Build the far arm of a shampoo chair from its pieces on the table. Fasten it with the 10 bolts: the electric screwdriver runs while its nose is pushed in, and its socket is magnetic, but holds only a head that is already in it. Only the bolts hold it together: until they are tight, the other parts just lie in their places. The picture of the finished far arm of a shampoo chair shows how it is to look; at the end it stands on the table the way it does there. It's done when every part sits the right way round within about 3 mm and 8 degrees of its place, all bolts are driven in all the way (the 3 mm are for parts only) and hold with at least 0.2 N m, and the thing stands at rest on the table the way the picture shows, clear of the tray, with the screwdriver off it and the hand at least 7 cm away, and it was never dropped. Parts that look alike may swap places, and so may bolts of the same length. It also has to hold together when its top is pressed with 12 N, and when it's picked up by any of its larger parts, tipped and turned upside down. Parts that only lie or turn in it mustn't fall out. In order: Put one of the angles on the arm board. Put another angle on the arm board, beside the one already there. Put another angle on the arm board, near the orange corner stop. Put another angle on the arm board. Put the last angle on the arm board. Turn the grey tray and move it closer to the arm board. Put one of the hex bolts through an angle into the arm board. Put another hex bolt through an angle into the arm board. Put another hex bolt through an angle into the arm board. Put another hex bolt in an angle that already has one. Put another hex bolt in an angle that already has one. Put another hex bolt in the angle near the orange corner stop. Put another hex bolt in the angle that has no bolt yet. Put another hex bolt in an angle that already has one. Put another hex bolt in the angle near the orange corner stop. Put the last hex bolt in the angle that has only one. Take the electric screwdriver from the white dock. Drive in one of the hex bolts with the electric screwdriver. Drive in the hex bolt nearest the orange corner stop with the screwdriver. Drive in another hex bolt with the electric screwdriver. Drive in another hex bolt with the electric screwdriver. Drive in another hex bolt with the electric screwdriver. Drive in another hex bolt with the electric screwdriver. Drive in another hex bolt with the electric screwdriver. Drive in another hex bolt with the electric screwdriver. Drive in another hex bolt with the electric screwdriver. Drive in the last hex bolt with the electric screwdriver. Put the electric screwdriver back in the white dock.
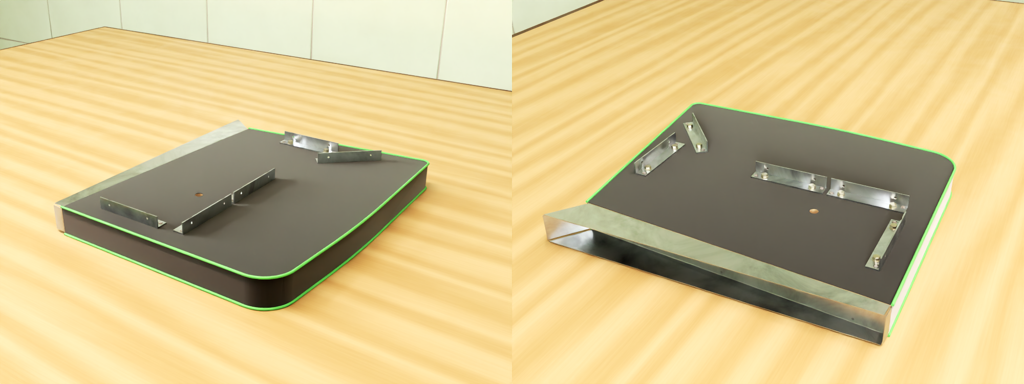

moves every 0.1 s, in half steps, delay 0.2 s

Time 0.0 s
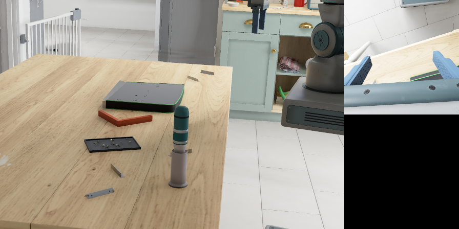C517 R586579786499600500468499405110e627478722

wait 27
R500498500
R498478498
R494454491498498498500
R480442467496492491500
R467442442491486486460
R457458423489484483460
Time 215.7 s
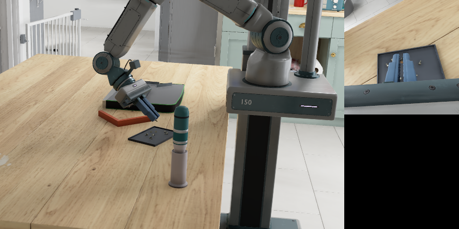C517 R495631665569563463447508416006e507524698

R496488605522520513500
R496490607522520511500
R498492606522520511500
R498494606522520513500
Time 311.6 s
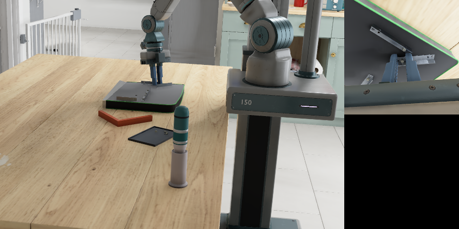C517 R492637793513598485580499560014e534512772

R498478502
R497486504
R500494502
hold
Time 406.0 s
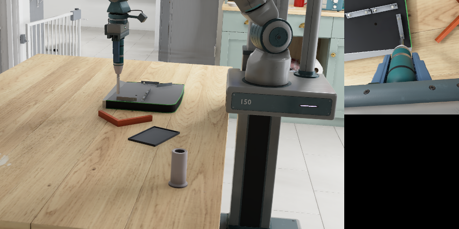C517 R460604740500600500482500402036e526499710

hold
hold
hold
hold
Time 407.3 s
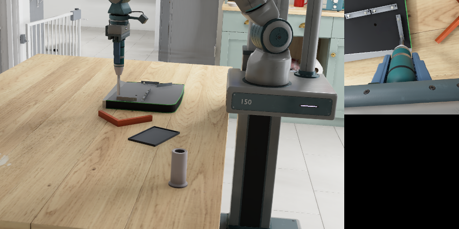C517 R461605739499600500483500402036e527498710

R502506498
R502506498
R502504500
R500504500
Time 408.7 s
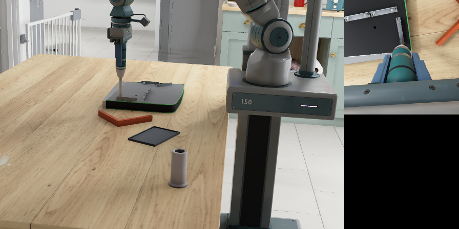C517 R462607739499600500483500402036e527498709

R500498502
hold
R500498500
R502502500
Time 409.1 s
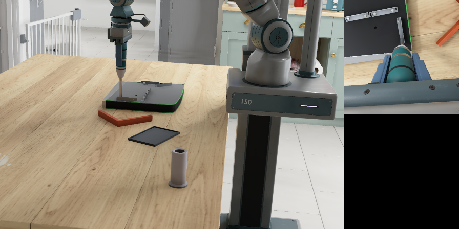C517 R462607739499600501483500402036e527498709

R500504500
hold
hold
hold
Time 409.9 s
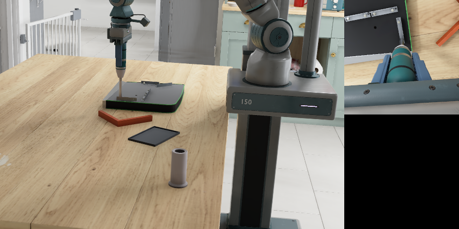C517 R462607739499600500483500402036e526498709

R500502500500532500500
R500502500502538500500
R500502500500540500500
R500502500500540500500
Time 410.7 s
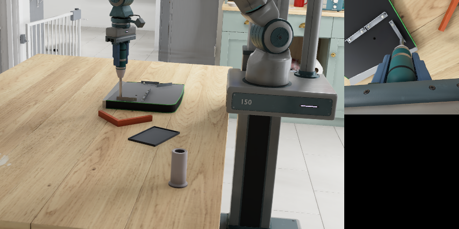C517 R462607739500600500444500417036e526500707

R498502500500540500500
R498502500500540500500
R500502500502532500500
R500500500502518500500
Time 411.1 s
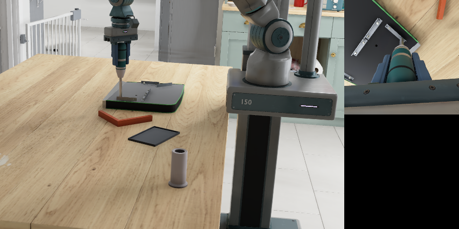C517 R462607738500600501423500437036e525501704

hold
R500502502500500500500
hold
hold
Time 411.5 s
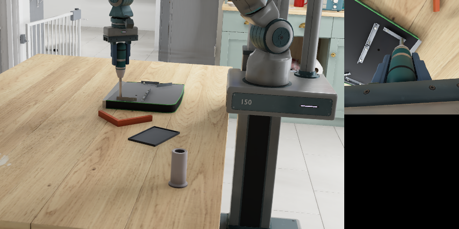C517 R462607738500600502414501449036e525501702

R500500500
hold
hold
hold
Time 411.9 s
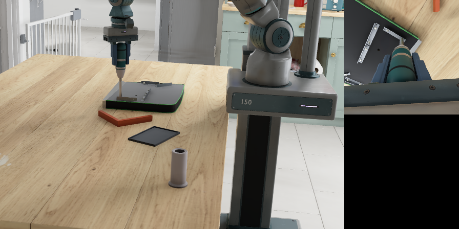C517 R462607738500600501414501449036e525501703

hold
hold
hold
hold
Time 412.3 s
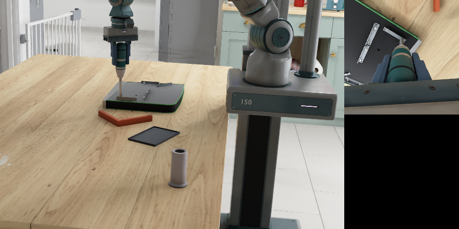C517 R462607738500600501414501449036e525501703

hold
hold
hold
R500488500
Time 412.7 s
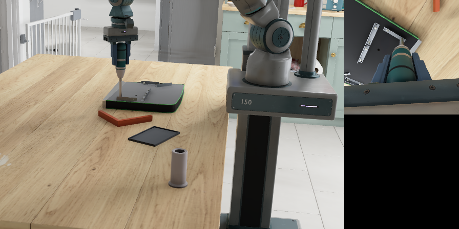C517 R462607738500600501414501449036e525501703

R500472500
R500468500500494500500
R500478502500486500500
R496488501500474500500
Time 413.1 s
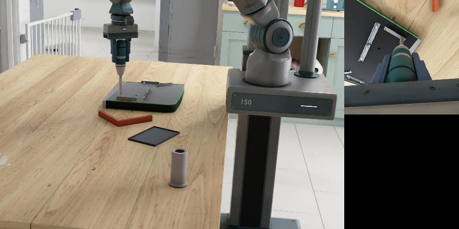C517 R461605738500600501414501449036e526500702

R495490503500466502500
R495494503498464502500
R495498503498464500500
R495502503500462500500
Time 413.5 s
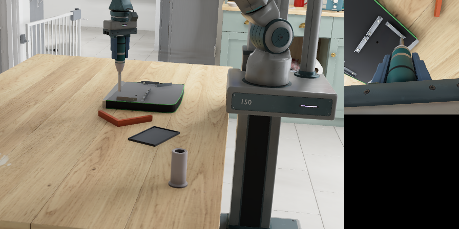C517 R461601739499600501427500432036e527499704

R496504501500462500500
R498504502500474500500
R500504502500486500500
R500504500
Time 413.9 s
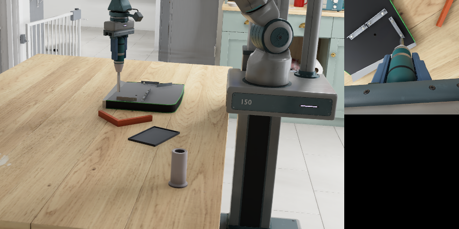C517 R460602740499600500448500415036e527499708

hold
hold
hold
Re502498509
hold
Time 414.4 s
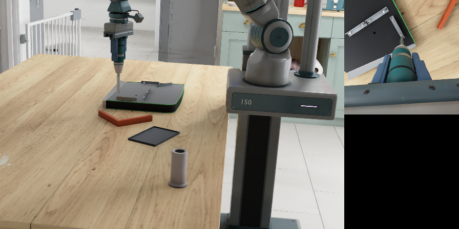C517 R460603740499600500451500413036e526499708

hold
hold
hold
hold
hold
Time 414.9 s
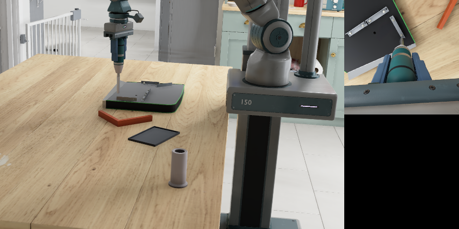C517 R460603740499600500451500413036e527499709

hold
R502500498
R509506496
R511510494498500500500
R509508494
R505506497
R502504498
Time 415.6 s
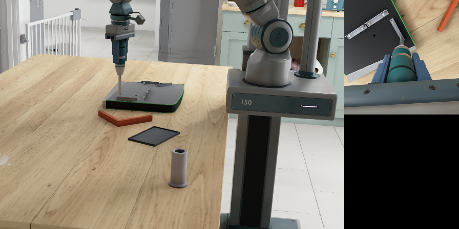C517 R462605739500600499451499413036e527499709

R500504500
R500506500
hold
R500506500
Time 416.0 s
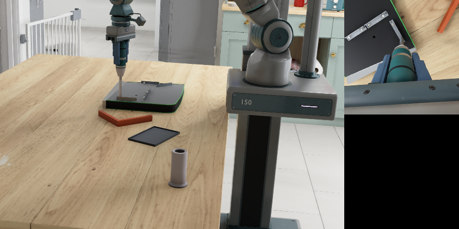C517 R462606739500600499451499413036e527499709

R500506500
hold
hold
hold
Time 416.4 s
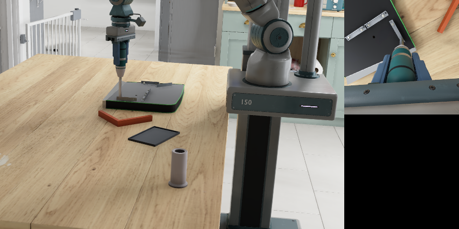C517 R462606739500600499451499413036e526499709

hold
hold
hold
hold
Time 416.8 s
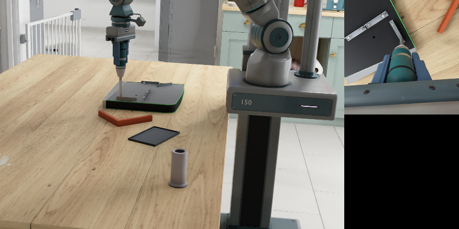C517 R462606739500600499451499413036e526499709

hold
hold
hold
hold
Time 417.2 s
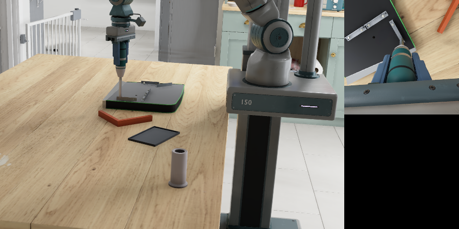C517 R462606739500600499451499413036e526499709

hold
hold
hold
hold
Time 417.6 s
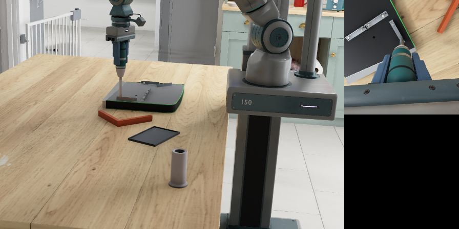C517 R462606739500600499451499413036e526499709

R500492502
R500476500
R500472500500492500500
R498480500500484500500
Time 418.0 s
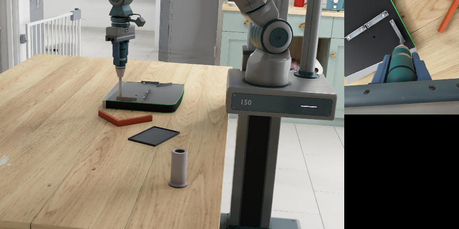C517 R462606739500600499451499413036e526499709

R496488499500474500500
R496490499500466500500
R496492499500462500500
R494496501500462500500
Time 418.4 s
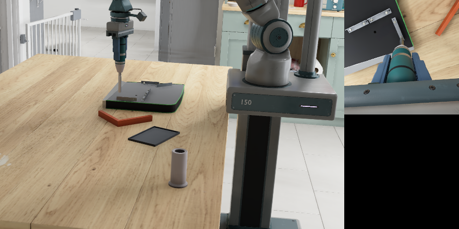C517 R461602739500600499464499407036e528497710

R494500501500462502500
R496504499502464502500
R498504500502476500500
R498504500500488500500
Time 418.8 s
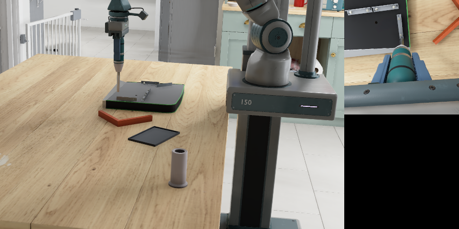C517 R460602739500600499488499401036e528497712

hold
R500500500500498500500
hold
hold
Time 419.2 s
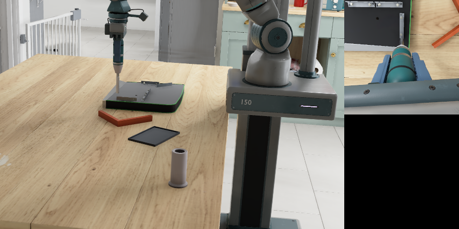C517 R460603739499600499501499400036e528497713

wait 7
R502498500
R508506500
R514512501500500498500
R512510501
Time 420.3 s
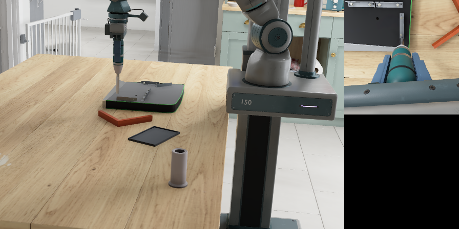C517 R460603739499600500501500400036e528497713

R508506502
R504504501
R502504500
R500504500
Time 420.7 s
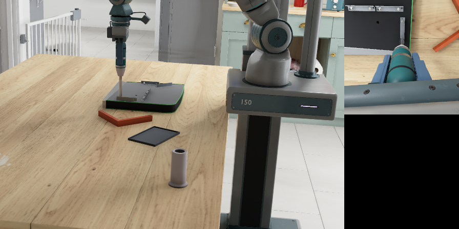C517 R462606739500600500501500400036e528497713

R500504500
R500502500
hold
hold
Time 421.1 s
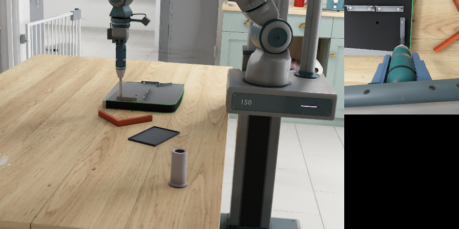C517 R462607739500600500501500400036e527498713

R500498500
hold
hold
hold
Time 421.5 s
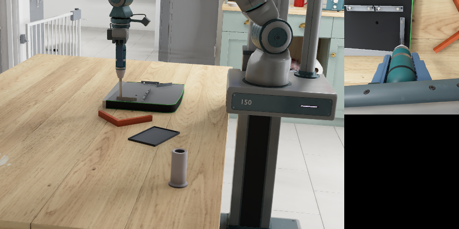C517 R462607739500600500501500400036e527498713

R502500500
R502504498
R502506498
R500508498
R500510500
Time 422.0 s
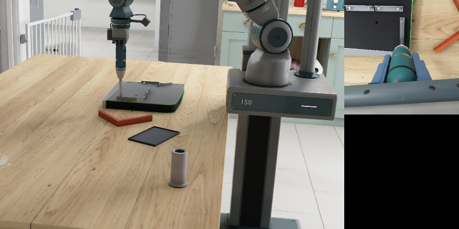C517 R462608739500600500501500400036e527498713

R502510500
hold
R502508500
hold
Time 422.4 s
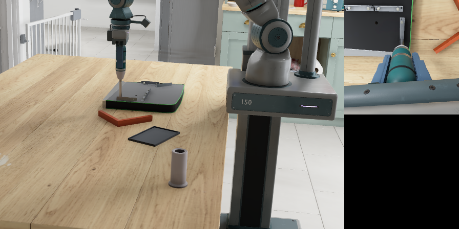C517 R462608739500600500501500400036e526498713

hold
hold
hold
R500508498
